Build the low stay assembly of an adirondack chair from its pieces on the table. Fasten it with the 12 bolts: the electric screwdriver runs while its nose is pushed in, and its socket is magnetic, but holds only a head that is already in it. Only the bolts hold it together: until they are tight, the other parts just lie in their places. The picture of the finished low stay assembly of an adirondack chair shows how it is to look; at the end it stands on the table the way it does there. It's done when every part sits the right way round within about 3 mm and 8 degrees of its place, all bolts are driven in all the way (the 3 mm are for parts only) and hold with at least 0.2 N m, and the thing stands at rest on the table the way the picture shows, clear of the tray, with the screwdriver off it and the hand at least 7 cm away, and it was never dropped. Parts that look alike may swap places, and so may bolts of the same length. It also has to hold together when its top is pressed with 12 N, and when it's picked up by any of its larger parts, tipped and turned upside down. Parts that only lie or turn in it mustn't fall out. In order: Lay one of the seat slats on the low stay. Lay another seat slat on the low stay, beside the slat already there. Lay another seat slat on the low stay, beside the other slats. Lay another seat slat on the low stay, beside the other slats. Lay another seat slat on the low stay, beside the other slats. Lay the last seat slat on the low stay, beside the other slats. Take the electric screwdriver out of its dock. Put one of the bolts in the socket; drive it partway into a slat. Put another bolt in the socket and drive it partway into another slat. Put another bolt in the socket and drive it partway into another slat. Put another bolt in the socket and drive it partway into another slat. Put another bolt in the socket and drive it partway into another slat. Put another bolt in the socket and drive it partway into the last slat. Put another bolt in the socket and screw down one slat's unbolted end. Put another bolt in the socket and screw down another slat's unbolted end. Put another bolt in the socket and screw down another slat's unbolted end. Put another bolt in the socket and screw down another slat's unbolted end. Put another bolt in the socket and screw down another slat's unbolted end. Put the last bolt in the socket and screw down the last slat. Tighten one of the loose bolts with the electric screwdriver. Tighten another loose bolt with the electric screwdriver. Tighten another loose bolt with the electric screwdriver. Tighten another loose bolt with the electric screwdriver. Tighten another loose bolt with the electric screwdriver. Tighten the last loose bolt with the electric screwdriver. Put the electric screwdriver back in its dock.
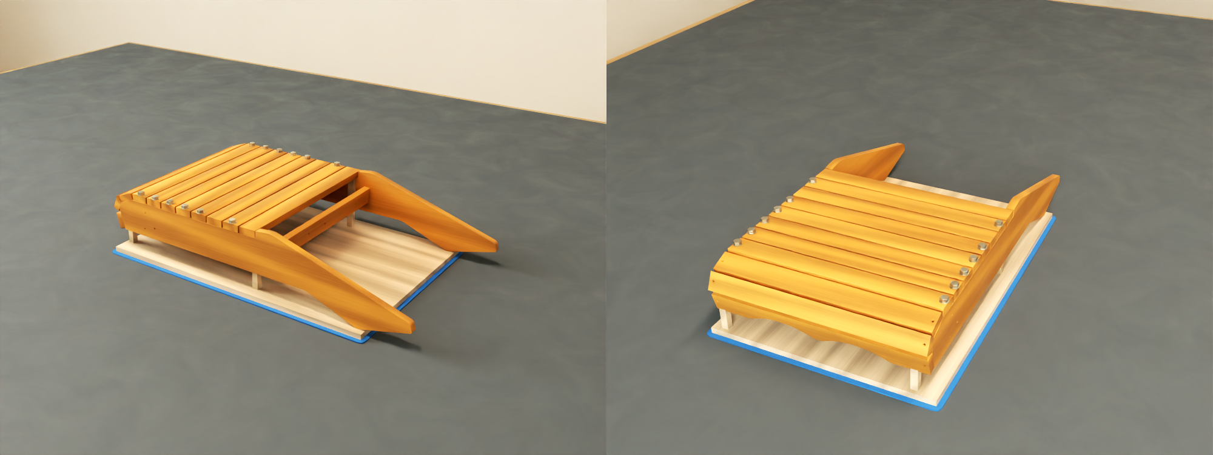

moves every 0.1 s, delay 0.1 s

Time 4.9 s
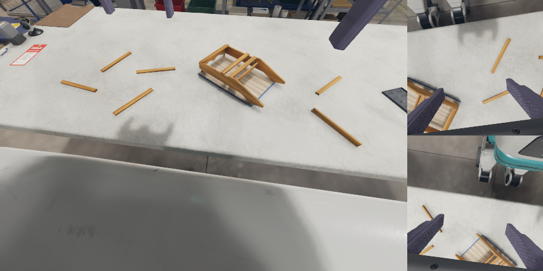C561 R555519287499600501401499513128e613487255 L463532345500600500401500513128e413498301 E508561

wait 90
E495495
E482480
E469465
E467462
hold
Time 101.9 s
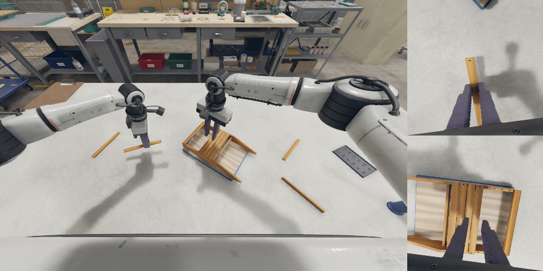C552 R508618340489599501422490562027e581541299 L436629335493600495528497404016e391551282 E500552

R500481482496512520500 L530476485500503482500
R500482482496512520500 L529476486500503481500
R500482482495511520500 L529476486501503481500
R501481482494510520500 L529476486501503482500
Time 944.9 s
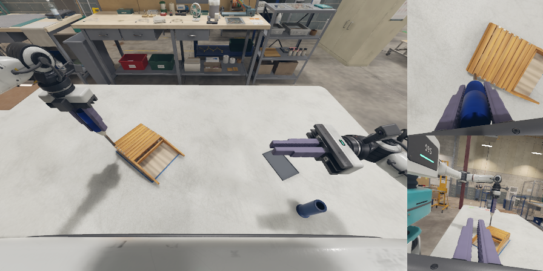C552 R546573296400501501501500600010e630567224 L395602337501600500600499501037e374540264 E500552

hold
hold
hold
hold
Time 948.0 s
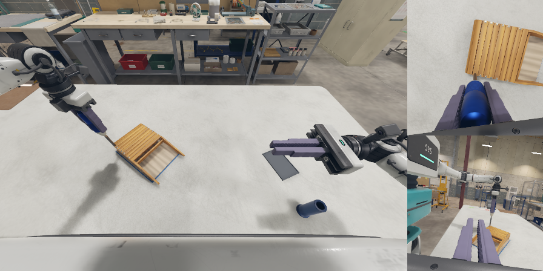C552 R546573296400501501501500600010e630567224 L395603336501600500594499465037e374540265 E500552

L500499500501545500500
L500500500500545500500
L501500500500532500500
L501501500500509500500
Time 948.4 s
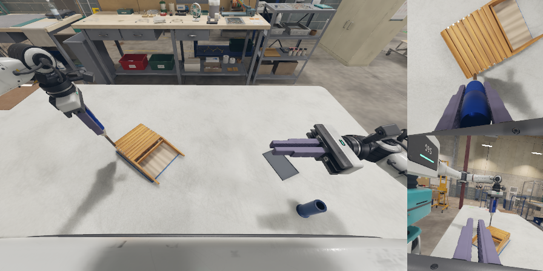C552 R546573296400501501501500600010e630567224 L395603336500600500549500413037e374540265 E500552

L500500500500495499500
L500500500500491499500
L500500500500492499500
hold
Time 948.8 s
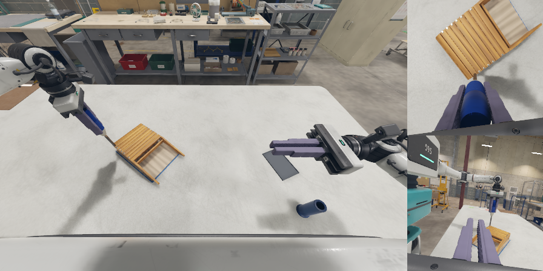C552 R546573296400501501501500600010e630567224 L395603336500600500547499412037e374540265 E500552

hold
hold
hold
hold
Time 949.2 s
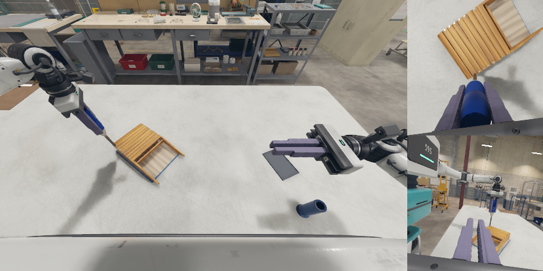C552 R546573296400501501501500600010e630567224 L395603336500600500550499414037e374540265 E500552

hold
hold
hold
hold
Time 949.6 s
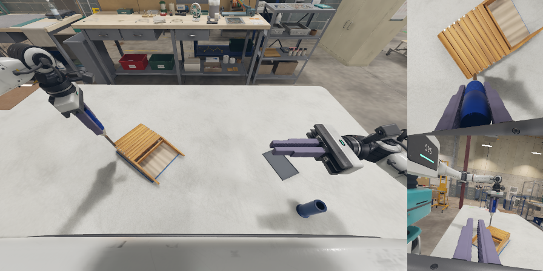C552 R546573296400501501501500600010e630567224 L395603336500600500550499414037e374540265 E500552

hold
hold
hold
hold
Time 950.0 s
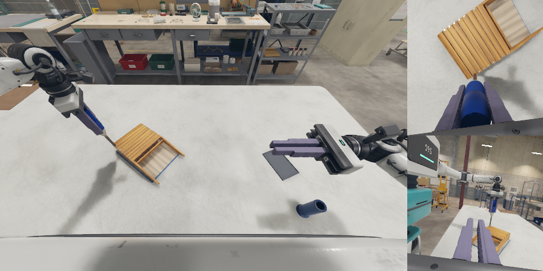C552 R546573296400501501501500600010e630567224 L395603336500600500550499414037e374540265 E500552

hold
hold
hold
L501501500
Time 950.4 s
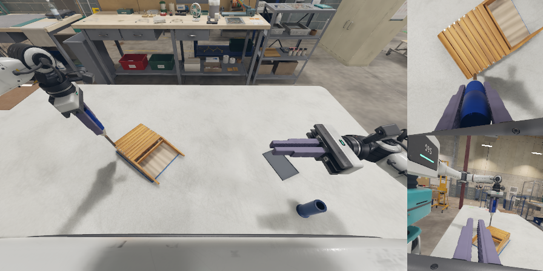C552 R546573296400501501501500600010e630567224 L395603336500600500550499414037e374540265 E500552

L500503500
L500504500
R500500500 L500504500
L500504500
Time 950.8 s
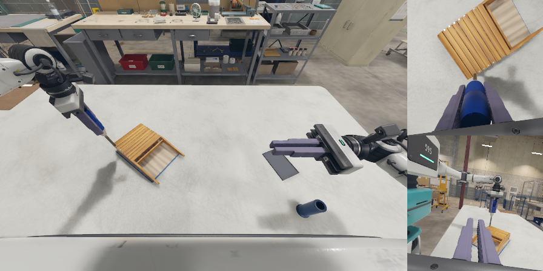C552 R546573296400501501501500600010e630567224 L395603336501600500550499414037e374540265 E500552

L500505500
hold
hold
hold
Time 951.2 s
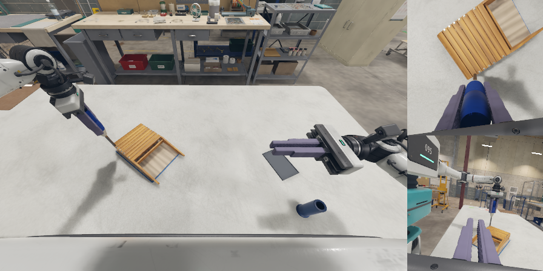C552 R546573296400501501501500600010e630567224 L395604336501600500550499414037e374541265 E500552

hold
L500504500
hold
hold
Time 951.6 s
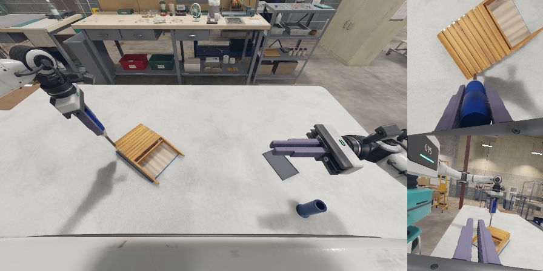C552 R546573296400501501501500600010e630567224 L395604336501600500550499414037e374541265 E500552

L500504500
hold
hold
L500504500
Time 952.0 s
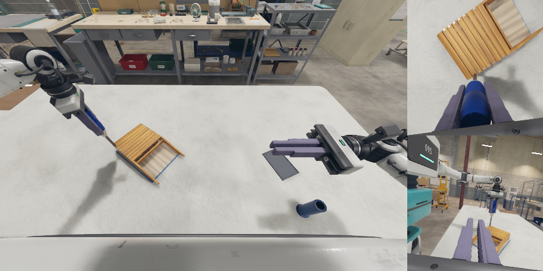C552 R546573296400501501501500600010e630567224 L395604336501600500550499414037e374541265 E500552

hold
hold
L500504500
hold
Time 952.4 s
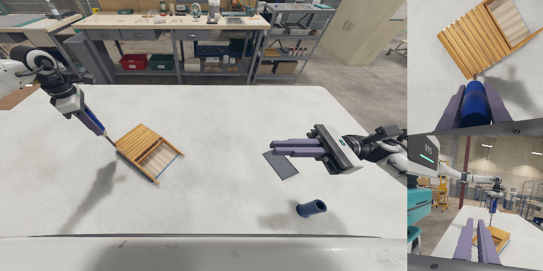C552 R546573296400501501501500600010e630567224 L395604336501600500550499414037e374541265 E500552

L500505500
hold
hold
hold
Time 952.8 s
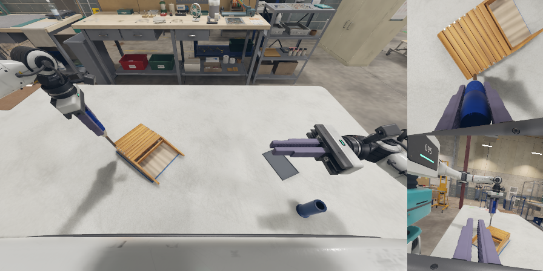C552 R546573296400501501501500600010e630567224 L395604336501600500551499414037e374541265 E500552

hold
hold
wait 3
Le502518499
hold
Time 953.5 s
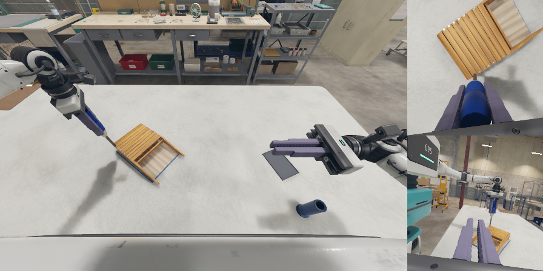C552 R546573296400501501501500600010e630567224 L395604336501600500550499414037e374541265 E500552

hold
hold
hold
hold
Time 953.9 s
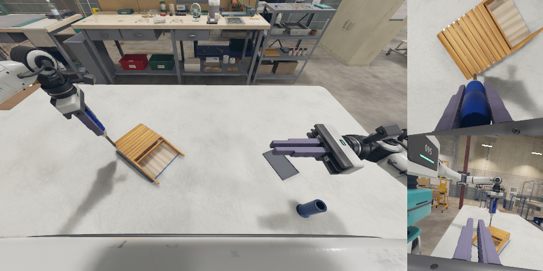C552 R546573296400501501501500600010e630567224 L395604336500600500550499414037e374545265 E500552

L500503500
L500500500
L501494499
L509480493
L518464487
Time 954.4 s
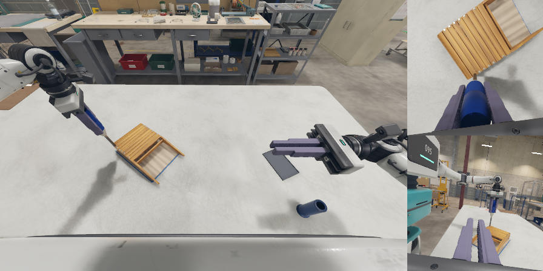C552 R546573296400501501501500600010e630567224 L395603335500600500550500414037e375544264 E500552

L524455483
L525457482500500500500
L525458482e500486503
L525459482e500479503
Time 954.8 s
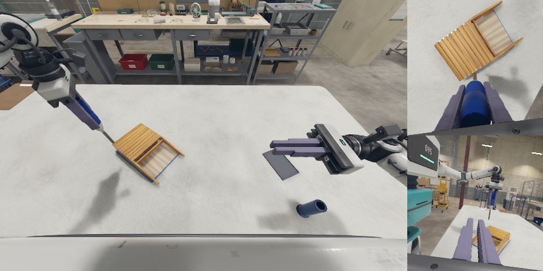C552 R546573296400501501501500600010e630567224 L406584328500600500550500413037e373540264 E500552

L521466483e500478501
L514477488e499481499
Re499502501 L497502499
L481526510e496503493
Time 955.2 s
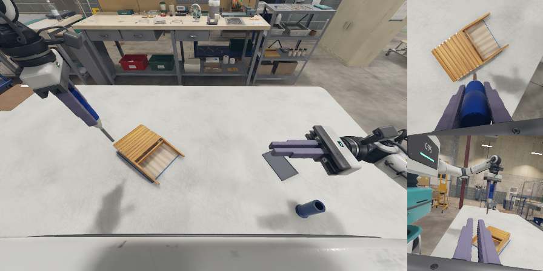C552 R546575296400501501501500600010e630568224 L413575322500600500550500413037e373534264 E500552

R500500501500500500500 L474538516
L474538517
L478534514
L482526512
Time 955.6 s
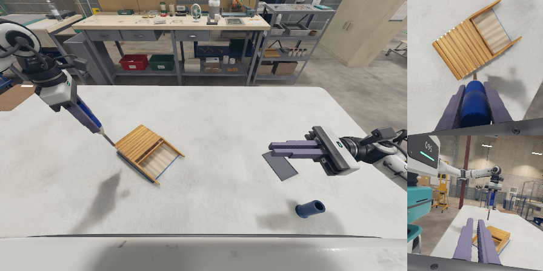C552 R546575297400501501501500600010e630568224 L402592329501600499550499414037e372537262 E500552

L487518508
L491512506
L494506504
L497503502
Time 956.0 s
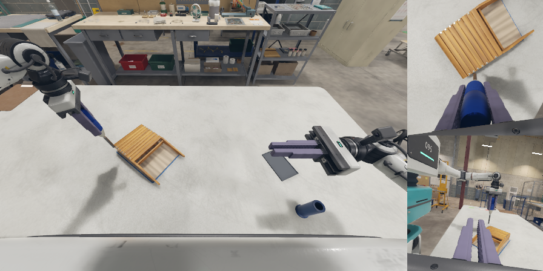C552 R546575296400501501501500600010e630568224 L397600332501600500550499414037e372540262 E500552

hold
hold
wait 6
R500497499 L500496500
hold
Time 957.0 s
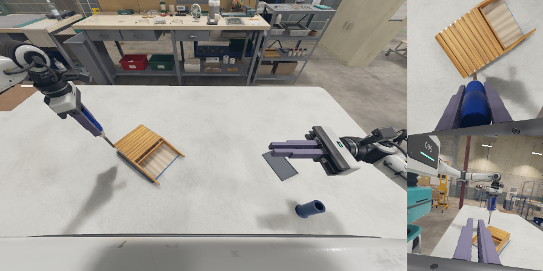C552 R546575296400501501501500600010e630568224 L396600332501600500550499414037e372540262 E500552

hold
hold
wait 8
L501500500
L504503501
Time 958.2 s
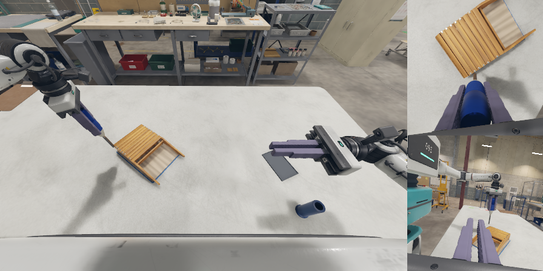C552 R546575296400501501501500600010e630568224 L396600332501600500550499414037e372540262 E500552

L506505503
L505505503
L503504501
L501503500
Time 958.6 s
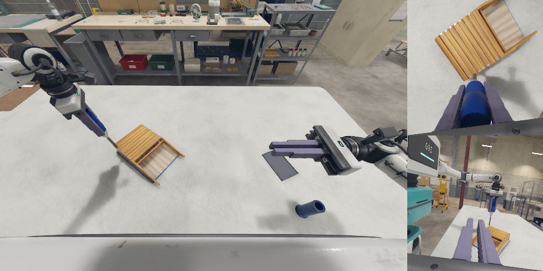C552 R546575296400501501501500600010e630568224 L398602333501600500550499414037e373541263 E500552

L500502500
L500501500
L500501500
hold
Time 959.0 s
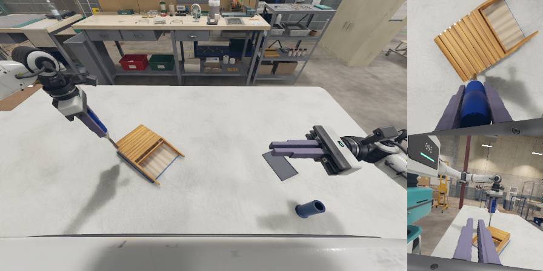C552 R546575296400501501501500600010e630568224 L399604333501600500550499414037e373541263 E500552

L500500500
hold
hold
hold
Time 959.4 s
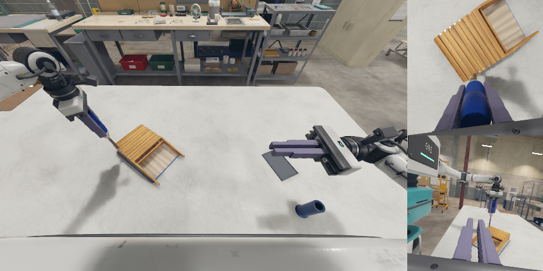C552 R546575296400501501501500600010e630568224 L399604334501600500550499414037e373541263 E500552

hold
Le501508500
hold
hold
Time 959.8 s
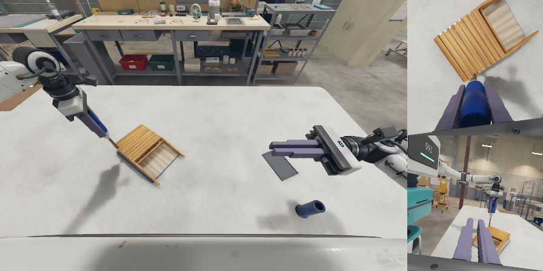C552 R546574296400501501501500600010e630568224 L399604334501600500550499414037e373542263 E500552

hold
hold
hold
hold
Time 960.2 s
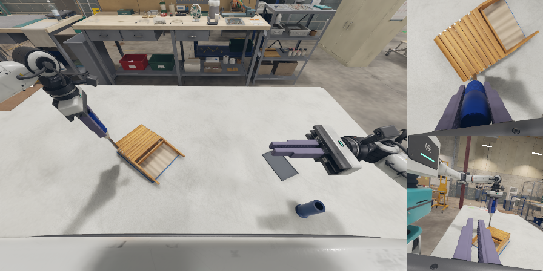C552 R546574296400501501501500600010e630568224 L399604334501600500550499414037e373543263 E500552

hold
hold
hold
hold
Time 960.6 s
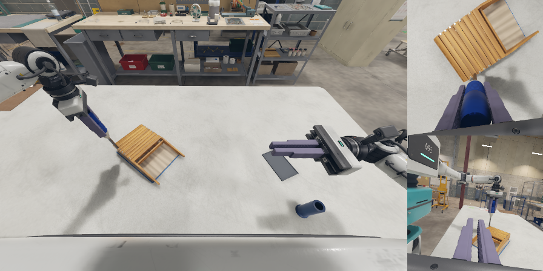C552 R546574296400501501501500600010e630568224 L399604334501600500550499414037e373543263 E500552

hold
L499499499
L498500498
R500500500
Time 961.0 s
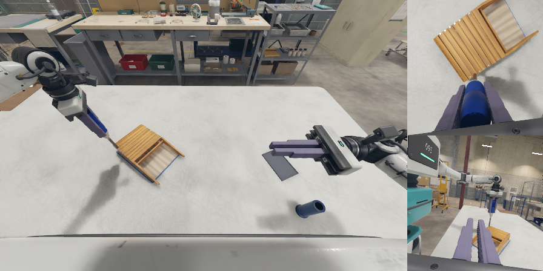C552 R546574296400501501501500600010e630568224 L398604333501600500550500414037e373543263 E500552

L499499500
L500499501
L502499503
L502500503
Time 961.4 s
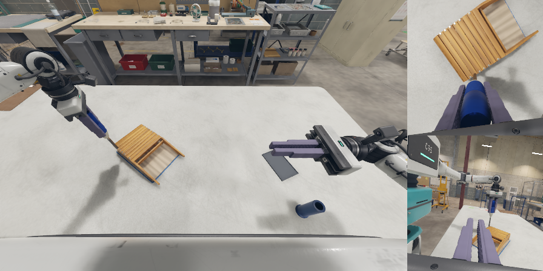C552 R546574296400501501501500600010e630568224 L398604333501600500550499414037e373543263 E500552

hold
L501499500
L501499497
L501500497
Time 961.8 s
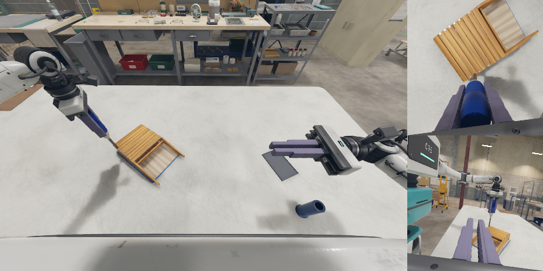C552 R546574296400501501501500600010e630568224 L399604333500600500550500414037e373543263 E500552

hold
L500500500
L500500501
hold
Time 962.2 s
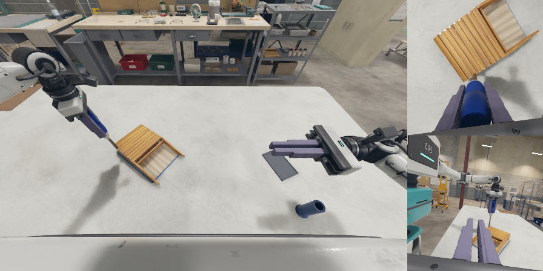C552 R546574296400501501501500600010e630568224 L398604333500600500550500414037e373543263 E500552

L501499500500499500500
L501499500500484500500
L500500500500466500500
L500500500500457500500
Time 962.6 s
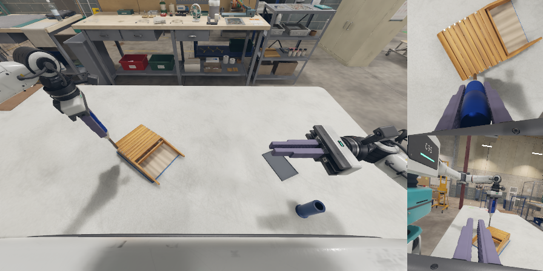C552 R546574296400501501501500600010e630568224 L399604333500600500565500424037e373543263 E500552

L500499500500455500500
L500499500500455500500
L500500500501455500500
L500499500501457500500
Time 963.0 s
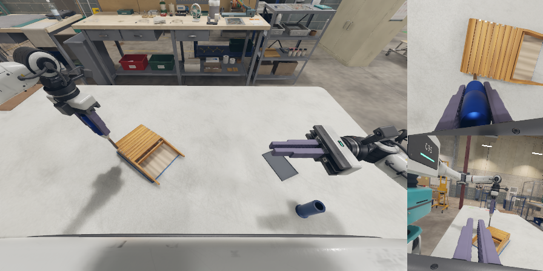C552 R546574296400501501501500600010e630568224 L399604334500600500600500491037e374544263 E500552

L500499500500476500500
L500499501500499500500
L500500501500509500500
L500500500501509500500
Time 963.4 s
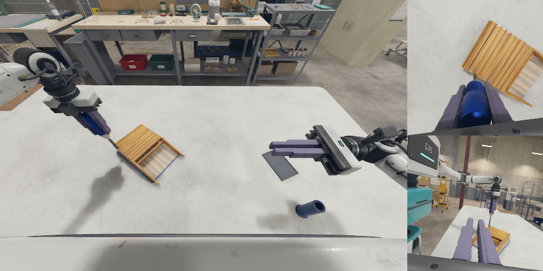C552 R546574296400501501501500600010e630568224 L399604334501600500600499507037e374545263 E500552

L500500500501506500500
hold
hold
hold
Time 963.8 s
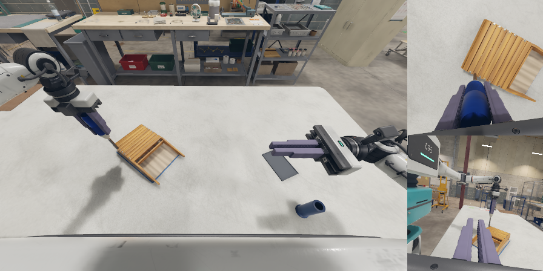C552 R546574296400501501501500600010e630568224 L399604334501600500600499500037e374545263 E500552

Le503514500
hold
hold
hold
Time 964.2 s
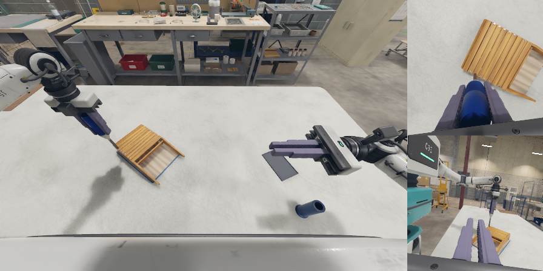C552 R546575296400501501501500600010e630568224 L399605334501600500600499500037e374548264 E500552

hold
hold
hold
hold
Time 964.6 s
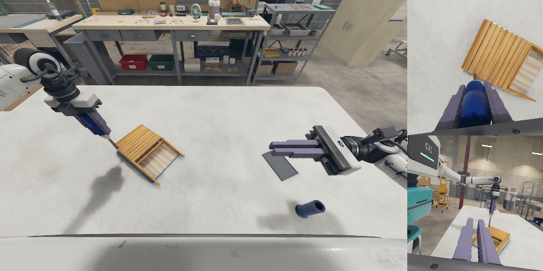C552 R546575296400501501501500600010e630568224 L399605334501600500600499500037e374548264 E500552

hold
hold
hold
hold
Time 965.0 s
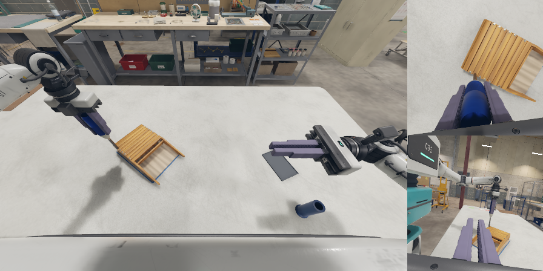C552 R546575296400501501501500600010e630568224 L399605334501600500600499500037e374548264 E500552

hold
L500501500
L500503499
L500504499
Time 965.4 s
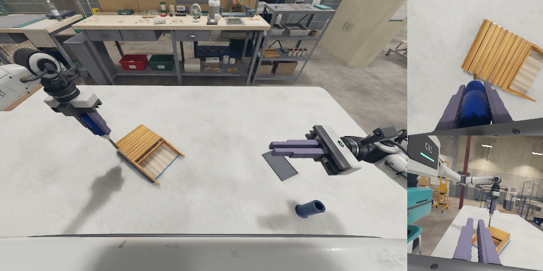C552 R546575296400501501501500600010e630568224 L399605334501600500600499500037e374548263 E500552

L500504499
L500505500
hold
hold
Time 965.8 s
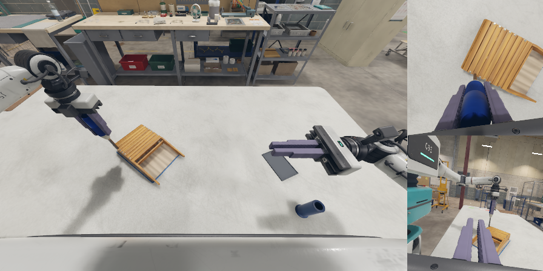C552 R546575296400501501501500600010e630568224 L399605334501600501600499501037e374549263 E500552

L500504500
hold
hold
L500504499
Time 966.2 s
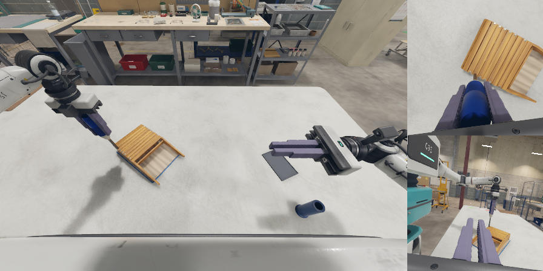C552 R546575296400501501501500600010e630568224 L399605334501600500600499501037e374549263 E500552

hold
L500504500
L500504500
hold
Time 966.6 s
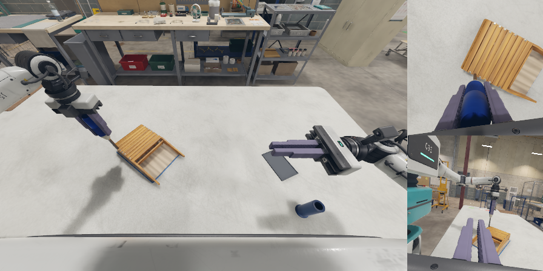C552 R546575296400501501501500600010e630568224 L399606334501600501600499501037e374549263 E500552

hold
L500504500
hold
hold
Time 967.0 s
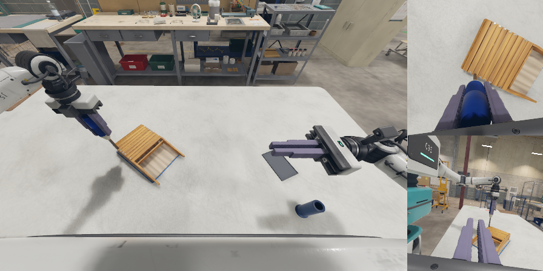C552 R546575296400501501501500600010e630568224 L399606334501600500600499501037e374549263 E500552

L500504499
hold
L500504500
L500504500
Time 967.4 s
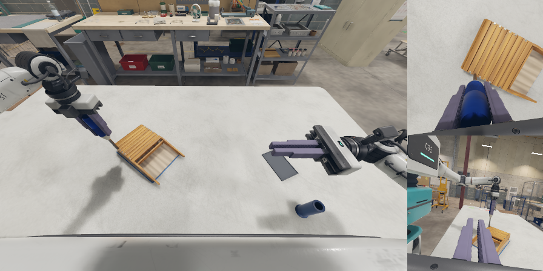C552 R546575296400501501501500600010e630568224 L399606334501600501600499501037e374549263 E500552

hold
hold
L500504500
hold
